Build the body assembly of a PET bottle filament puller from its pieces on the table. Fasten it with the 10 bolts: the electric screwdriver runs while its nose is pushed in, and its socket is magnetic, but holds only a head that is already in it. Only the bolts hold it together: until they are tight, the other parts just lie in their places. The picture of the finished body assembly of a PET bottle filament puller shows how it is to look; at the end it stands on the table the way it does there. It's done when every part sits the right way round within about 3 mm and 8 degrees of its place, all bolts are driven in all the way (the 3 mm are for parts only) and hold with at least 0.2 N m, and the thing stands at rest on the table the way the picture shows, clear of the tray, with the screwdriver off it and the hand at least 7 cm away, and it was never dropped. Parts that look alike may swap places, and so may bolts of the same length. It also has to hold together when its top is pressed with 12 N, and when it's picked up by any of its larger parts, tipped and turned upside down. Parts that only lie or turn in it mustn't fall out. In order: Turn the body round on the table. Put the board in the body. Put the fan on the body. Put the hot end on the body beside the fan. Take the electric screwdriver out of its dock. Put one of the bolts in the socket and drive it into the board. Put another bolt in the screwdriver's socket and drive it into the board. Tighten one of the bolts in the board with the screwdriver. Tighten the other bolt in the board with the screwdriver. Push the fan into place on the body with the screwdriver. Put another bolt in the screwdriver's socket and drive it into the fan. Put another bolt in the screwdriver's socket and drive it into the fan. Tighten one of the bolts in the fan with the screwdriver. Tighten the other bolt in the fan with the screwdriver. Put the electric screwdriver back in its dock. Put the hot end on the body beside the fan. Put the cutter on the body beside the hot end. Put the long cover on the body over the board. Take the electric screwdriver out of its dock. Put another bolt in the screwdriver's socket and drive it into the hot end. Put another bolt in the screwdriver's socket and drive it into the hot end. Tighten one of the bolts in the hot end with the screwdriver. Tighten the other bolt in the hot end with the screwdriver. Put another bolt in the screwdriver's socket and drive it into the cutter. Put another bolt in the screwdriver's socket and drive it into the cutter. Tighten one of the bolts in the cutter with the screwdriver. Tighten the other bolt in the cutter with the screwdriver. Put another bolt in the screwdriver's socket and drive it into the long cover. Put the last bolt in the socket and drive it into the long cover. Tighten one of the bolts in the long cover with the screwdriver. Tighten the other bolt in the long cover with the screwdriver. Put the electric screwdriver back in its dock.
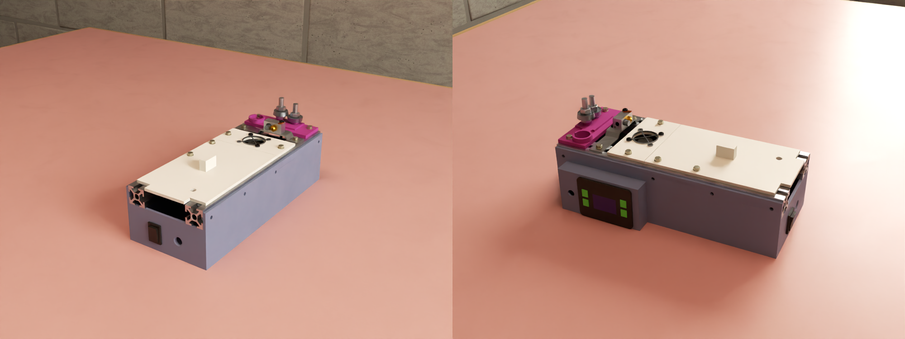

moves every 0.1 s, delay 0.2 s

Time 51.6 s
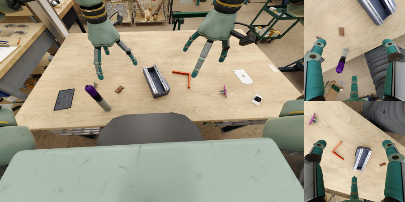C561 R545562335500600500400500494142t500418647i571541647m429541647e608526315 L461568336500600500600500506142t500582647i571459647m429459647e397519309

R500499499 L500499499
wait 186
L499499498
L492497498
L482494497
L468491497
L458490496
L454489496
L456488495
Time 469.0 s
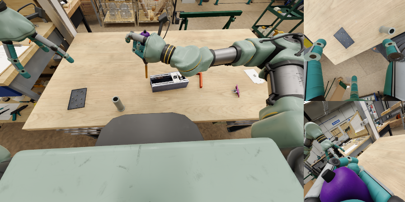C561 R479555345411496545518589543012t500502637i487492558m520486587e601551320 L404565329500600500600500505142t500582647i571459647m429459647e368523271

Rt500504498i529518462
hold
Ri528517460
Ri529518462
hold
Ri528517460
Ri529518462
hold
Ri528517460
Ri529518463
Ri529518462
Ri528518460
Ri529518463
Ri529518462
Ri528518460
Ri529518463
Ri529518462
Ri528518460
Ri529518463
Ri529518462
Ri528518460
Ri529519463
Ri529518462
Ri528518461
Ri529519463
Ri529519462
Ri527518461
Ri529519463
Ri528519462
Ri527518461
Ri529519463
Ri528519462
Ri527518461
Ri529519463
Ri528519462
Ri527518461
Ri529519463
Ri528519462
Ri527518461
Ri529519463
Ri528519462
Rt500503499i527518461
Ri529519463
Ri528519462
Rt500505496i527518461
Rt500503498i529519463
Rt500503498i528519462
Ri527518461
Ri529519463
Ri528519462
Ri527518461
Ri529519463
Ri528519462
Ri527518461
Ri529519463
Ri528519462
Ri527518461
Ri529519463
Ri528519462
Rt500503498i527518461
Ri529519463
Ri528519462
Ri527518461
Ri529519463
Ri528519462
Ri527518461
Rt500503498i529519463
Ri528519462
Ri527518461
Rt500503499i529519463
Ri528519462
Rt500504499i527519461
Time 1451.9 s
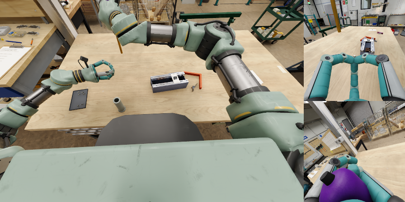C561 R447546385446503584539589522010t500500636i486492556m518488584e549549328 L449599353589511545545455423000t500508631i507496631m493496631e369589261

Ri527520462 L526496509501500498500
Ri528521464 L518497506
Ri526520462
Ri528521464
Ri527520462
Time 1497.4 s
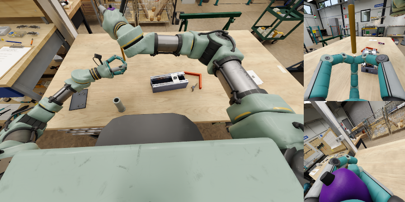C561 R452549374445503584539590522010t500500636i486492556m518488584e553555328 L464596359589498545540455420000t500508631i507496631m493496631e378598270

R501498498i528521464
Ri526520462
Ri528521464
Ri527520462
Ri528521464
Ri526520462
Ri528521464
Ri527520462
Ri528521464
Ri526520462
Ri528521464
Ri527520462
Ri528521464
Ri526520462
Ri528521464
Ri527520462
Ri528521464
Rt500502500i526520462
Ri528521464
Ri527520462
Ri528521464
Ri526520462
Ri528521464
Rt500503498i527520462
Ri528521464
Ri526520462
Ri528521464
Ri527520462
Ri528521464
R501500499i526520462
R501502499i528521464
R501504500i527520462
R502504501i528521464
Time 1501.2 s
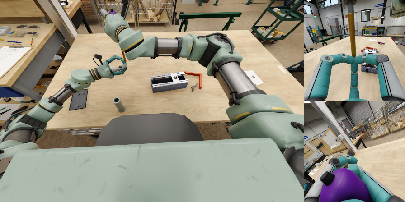C561 R452552374446503584539590522010t500500637i486492556m518488584e554557328 L464597359589499546540455420000t500508631i507496631m493496631e378598270

R501502499i528521464 Lt500497498i495504496m506503497
Ri527520462 Lt500496498i494505496m507504496
R501502499i528521464 Li494505495
R501502499i527520462
Ri528521464 Lt500496497
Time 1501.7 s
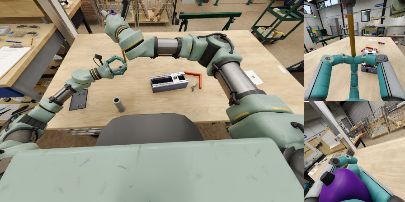C561 R452553375446504584539590521010t500500637i486492556m518488584e554557328 L464597359589498546540455420000t500507632i506495632m493495631e378599270

R501502499i527520462
R501503499i528521464 Li496505496
Ri527520462 Lt500498498i499504497m504503498
Ri528521464
Ri527520462 Li498505497m505502498
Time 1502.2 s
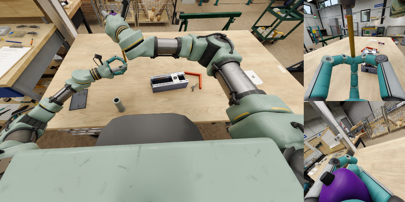C561 R452553375446504584539590521010t500500637i486492556m518488584e554558328 L464597359589498545540455420000t500507632i505494632m493496631e378598270

Ri528521464 Lt500497497m506503497
Ri527520462 Li497506496
Ri528521464 Lt500498499i499505497m505502498
Ri527520462
Ri528521464
Ri527520462
Ri528521464 Lt500497498
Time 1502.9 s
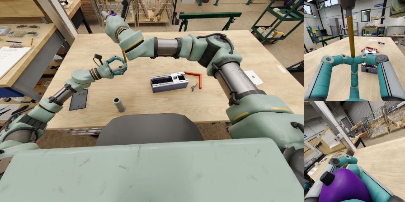C561 R452553375446504584540589521010t500500637i486492556m518488584e554558328 L464596359589498545540455420000t500508632i505494632m492496632e378598270

Ri527520462 Lt500496498i497503498m506503496
Ri528521464 Lt500496497m507504495
Ri527520462 Lt500495497i496503497m508504494
R501496497i528521464 Lt500495496i495504496m509504493
R501493496i527520462 Li495504497m509504494
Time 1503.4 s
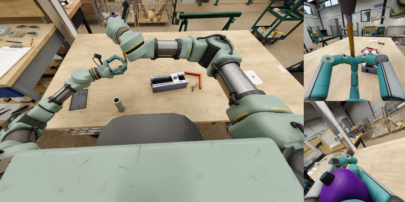C561 R452554375445504584540589522010t500500637i486492556m518488584e554558328 L464596359589498546540455420000t500508632i505496631m492496633e378598270

R501490496i528521464
R501488495i527520462 Lt500495497i495504496
R501486496i528521464
R501484496t500502498i527520462
R501483498i528521464
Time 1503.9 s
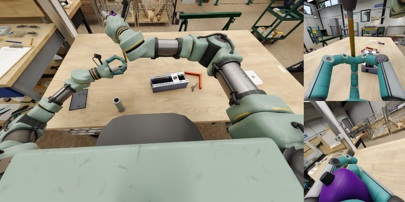C561 R452552375445503583540589523010t500500637i486492556m518488584e554557328 L464596359589498546540455420000t500508632i505496631m492496632e378598270

R501483498499501500500i527520462
R502485499i528521464
Ri527520462
Rt500501500i528521464
Ri527520462
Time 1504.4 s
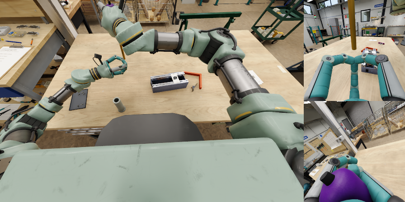C561 R452546374446503584539590522010t500500635i486492556m518488584e553553328 L464596359589498545540455420000t500508632i505496631m493496632e378598270

R501498499i528521464
Ri527520462
Ri528521464
Ri527520462
Ri528521464
Rt500502499i527520462
Ri528521464
Ri527520462
Ri528521464
Rt500503499i527520462
Ri528521464
Ri527520462
Ri528521464
Ri526520462
Ri528521464
Ri526520462
Ri528521464
Ri526521462
Ri528521464
Ri526521462
Ri528521464
Ri526520462
Ri528521464
Ri527520462
Rt500502500i528521464
Ri527520462
Ri528521464
Ri527520462
Ri528521464
Ri526520462
Rt500503498i528521464
Ri526520462
Ri528521464
Ri526520462
Ri528521464
Ri526520462
Ri528521464
Ri526520462
Ri528521464
Ri526520462
Ri528521464
Ri526520462
Ri528521464
Ri526520462
Ri528521464
Ri526520462
Ri528521464
Rt500502499i526520462
Ri528521464
Ri526520462
Ri528521464
Ri526520462
Ri528521464
Ri526520462
Ri528521464
Ri526521462
Ri528521464
Ri526521462
Ri528521464
Ri526520462
Ri528521464
Ri527520462
Ri528521464
Ri527520462
Ri528521464
Ri527520462
Ri528521464
Rt500501499i527520462
Ri528521464
Ri526520462
Ri528521464
Ri527520462
Rt500502499i528521464
Ri526520462
Rt500503499i528521464
Ri527520462 Lm507504495
Ri528521464
Ri526520462
Ri528521464
Ri526520462
Ri528521464
Ri526520462
Ri528521464 Lt500494496
Ri526520462
Ri528521464
Ri526520462
Ri528521464
Ri526520462
Ri528521464
Ri526520462
Ri528521464
Ri527520462
Ri528521464
Ri526520462
Ri528521464
Ri526520462
Ri528521464
Ri526520462
Ri528521464
Ri526520462
Ri528521464
Ri526520462
Ri528521464
Ri526520462
Ri528521464
Ri526520462
Ri528521464
Ri527520462
Ri528521464
Ri526520462
Ri528521464
Ri526520462
Ri528521464
Ri526520462
Ri528521464
Ri526520462
Ri528521464
Ri526520462
Ri528521464
Ri526520462
Ri528521464
Ri526520462
Ri528521464 L500498498
Ri526520462 L493499494
Ri528521464 L483499489
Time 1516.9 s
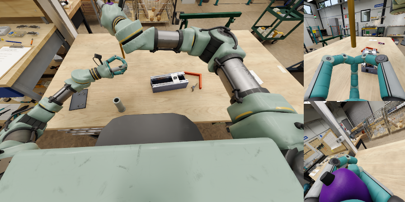C561 R452545374446503584539590521010t500500636i486492556m518488584e553553328 L464596359589498546540455420000t500507632i505496631m492496632e378598270

Ri527520462 L470502484499500503500
Ri528521464 L460505480496500508500
Ri526520462 L454510479492501516500
Ri528521464 L452515480489501523500e467444485
Ri526520462 L451519482487500528500
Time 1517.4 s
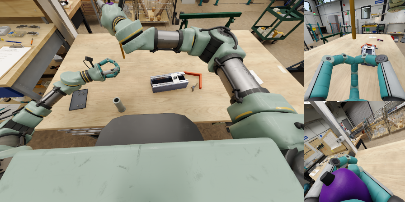C561 R452545374446503584539590522010t500500636i486492556m518488584e553553328 L452598353589505546543455422000t500507632i505496631m492496632e372595263

Ri528521464 L450522482485500529500t500495497
Ri526520462 L449525482485500530500
Ri528521464 L448525483485500530500
Ri526520462 L448524483485500530500m508504495
Ri528521464 L449522484485500530500
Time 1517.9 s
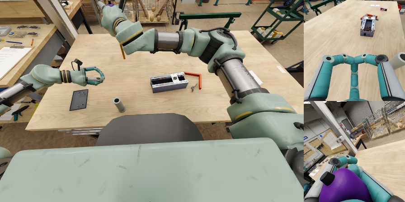C561 R456547376446503584539590521010t500500636i486492556m518488584e557555329 L432612347577551539560461430000t500507632i505496631m492496632e363573259

Ri526520462 L450522484485500530500
Ri528521464 L450523483485500530500
Ri526520462 L451525483485500530500
Ri528521464 L452525484485500530500
Ri526520462 L454525486485500529500
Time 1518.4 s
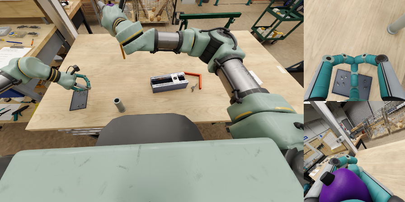C561 R456547376447503584539590521010t500500636i486492556m518488584e557555329 L405626338540589520576480438000t500507632i505496631m493496633e361563259

Ri528521464 L457524487486500527500
Ri526520462 L466523489489500522500
Ri528521464 L477521491492501516500
Ri527520462 L488519494496501510500
Ri528521464 L496517496
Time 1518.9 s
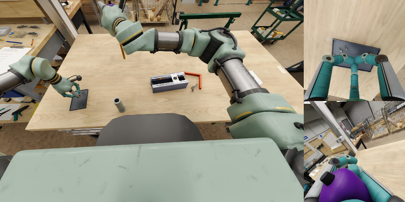C561 R456547376447503584539590521010t500500636i486492556m518488584e557554329 L386636333506600503581497441000t500507632i505496631m493496633e363563264

Ri526520462 L499515497
Ri528521464 L501513498
Ri526520462 L501509499
Ri528521464
Ri526520462 Lm508504494
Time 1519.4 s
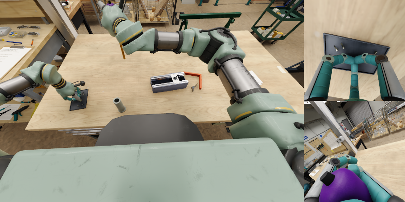C561 R456547376447503584539590521010t500500636i486492556m518488584e557554329 L384644332500600500580500440000t500507632i505496631m493496633e364565266

Ri528521464
Ri526520462 L501501499499500500500
Ri528521464
Ri526520462
Ri528521464
